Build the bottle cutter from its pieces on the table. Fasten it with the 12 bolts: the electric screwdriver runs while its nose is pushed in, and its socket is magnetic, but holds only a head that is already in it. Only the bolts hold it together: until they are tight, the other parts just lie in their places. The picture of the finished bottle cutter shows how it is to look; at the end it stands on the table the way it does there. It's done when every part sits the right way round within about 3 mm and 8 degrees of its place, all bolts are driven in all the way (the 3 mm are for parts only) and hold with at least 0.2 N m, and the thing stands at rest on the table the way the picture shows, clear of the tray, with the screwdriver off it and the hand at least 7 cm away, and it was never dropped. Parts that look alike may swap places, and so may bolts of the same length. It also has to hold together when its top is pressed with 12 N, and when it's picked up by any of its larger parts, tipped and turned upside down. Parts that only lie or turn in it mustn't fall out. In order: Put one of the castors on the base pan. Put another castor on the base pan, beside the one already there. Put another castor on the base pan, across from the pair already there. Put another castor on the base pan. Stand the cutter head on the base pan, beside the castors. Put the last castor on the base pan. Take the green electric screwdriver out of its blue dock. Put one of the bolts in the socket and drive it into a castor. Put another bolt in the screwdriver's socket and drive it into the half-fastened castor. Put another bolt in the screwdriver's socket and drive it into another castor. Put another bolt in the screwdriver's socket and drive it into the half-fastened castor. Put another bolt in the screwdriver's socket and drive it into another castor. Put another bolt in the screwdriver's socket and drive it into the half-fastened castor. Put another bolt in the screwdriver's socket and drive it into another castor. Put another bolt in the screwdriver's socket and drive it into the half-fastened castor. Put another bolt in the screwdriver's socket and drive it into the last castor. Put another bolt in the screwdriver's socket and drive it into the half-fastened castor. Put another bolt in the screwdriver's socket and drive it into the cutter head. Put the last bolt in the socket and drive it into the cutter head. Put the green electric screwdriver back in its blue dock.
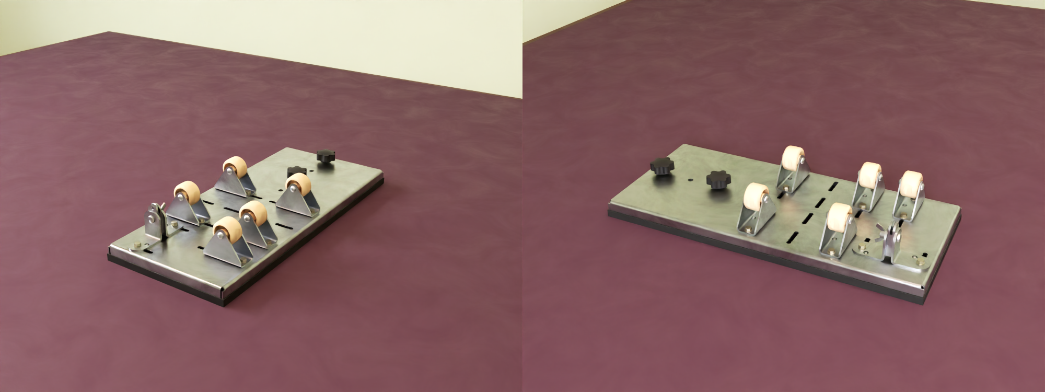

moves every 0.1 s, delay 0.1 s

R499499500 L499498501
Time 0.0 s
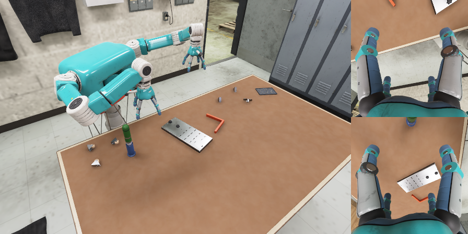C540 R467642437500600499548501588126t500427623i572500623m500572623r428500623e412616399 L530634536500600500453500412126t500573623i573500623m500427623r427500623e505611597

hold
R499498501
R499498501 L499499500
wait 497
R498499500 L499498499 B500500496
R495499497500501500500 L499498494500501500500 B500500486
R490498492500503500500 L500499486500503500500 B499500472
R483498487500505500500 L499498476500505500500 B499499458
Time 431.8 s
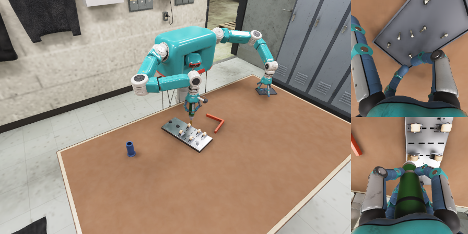C540 R526681483498600498400498494028t500479621i522500622m500520623r481500622e455634478 L679713588500600500599500516010t500512611i595500610m500488611r410500614e658630651

Ri457497462m501457463r541497464
Ri457497462m501457463r541497465
Rt500530480i457497462m501457463r541497465
Ri457497462m501457463r541497465
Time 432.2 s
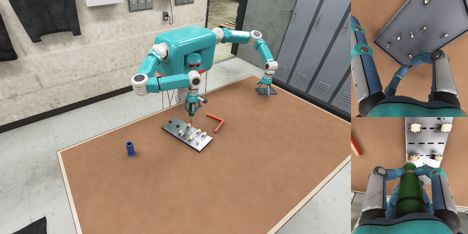C540 R526681483498600498400498494028t500479621i522500622m500520623r481500622e455634478 L679713588500600500599500516010t500512611i595500610m500488611r410500614e658630651

Rt500531479i457497462m501457463r541497465
Ri457497462m501457463r541497465
Ri457497462m501457463r541497465
Ri457497462m501457463r541497465
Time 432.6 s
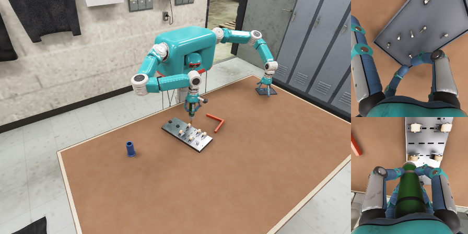C540 R526681483498600498400498494028t500479621i522500622m500520623r481500622e455634478 L679713588500600500599500516010t500512611i595500610m500488611r410500614e658630651

Rt500530480i457497462m501457463r541497465
Ri457497462m501457463r541497465
Rt500531479i457497462m501457463r541497465
Ri457497462m501457463r541497465
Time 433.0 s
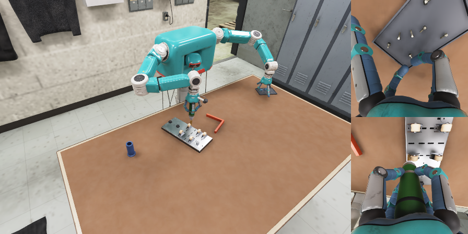C540 R526681483498600498400498494028t500479621i522500622m500520623r481500622e455634478 L679713588500600500599500516010t500512611i595500610m500488611r410500614e658630651

Ri457497462m501457463r541497465
Rt500530480i457497462m501457463r541497465
Ri457497462m501457463r541497465
Rt500531479i457497462m501457463r541497465
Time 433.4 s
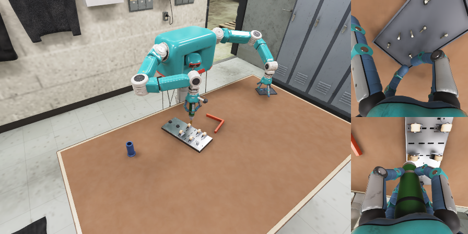C540 R526681483498600498400498494028t500479621i522500622m500520623r481500622e455634478 L679713588500600500599500516010t500512611i595500610m500488611r410500614e658630651

Ri457497462m501457463r541497465 Lt500501501m500499500
R498499501i457497462m501457463r541497465 L500502499500497500500t500502501m500498500
R498492501t500530480i457497462m501457463r541497465 L501507498500493500500
R499483501i457497462m501457463r541497465 L502509498500492500500t500501500
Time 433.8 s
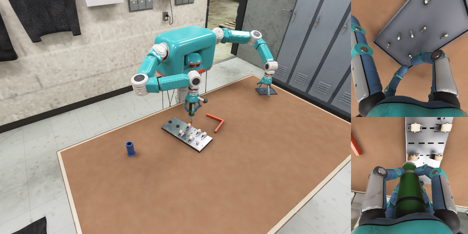C540 R526680483498600498400498494028t500479621i522500622m500520623r481500622e455633478 L679714588500600500598500517011t500513611i595500610m500488611r410500614e658630650

R500474500t500531479i457497461m501457462r541497464 L501509500500495500500
R500469501i457497461m501457462r541497464 L500507501500497500500
R499473502i457497462m501457463r541497464 L500505501
R499482501i457497461m501457462r541497464 L500504500
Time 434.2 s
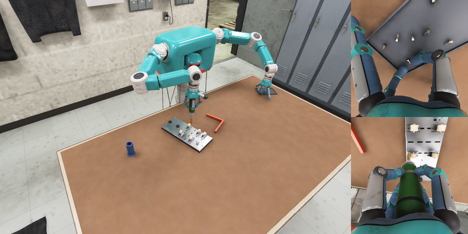C540 R526672483498600498400498494028t500479621i522500622m500520623r481500622e456630477 L680718587500600500597500526014t500514611i595500610m500487611r410500614e658633649

R499488500i457497461m501457462r541497464 L499502500t500499500m500501500r494500495
R500491500i457497461m501457462r541497464 L499501501t500495500m500505500
R500493501i457497462m501457462r541497464e500492499
R500495501i457497462m501457462r541497464 Lt500495500m500505500
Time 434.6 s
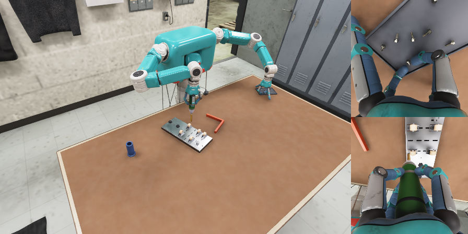C540 R526667483498600498400498494028t500479621i522500622m500520623r481500622e456627477 L680719587500600500597500526011t500512611i595500610m500488611r407500611e658634648

Ri457497461m501457462r541497464 Lt500496500m500504500
Ri457497461m501457462r541497464 Lt500496501m500504501
Ri457497461m501457462r541497464 Lt500496501m500504501
Ri457497462m501457462r541497464 Lt500501500i501500499m500501500
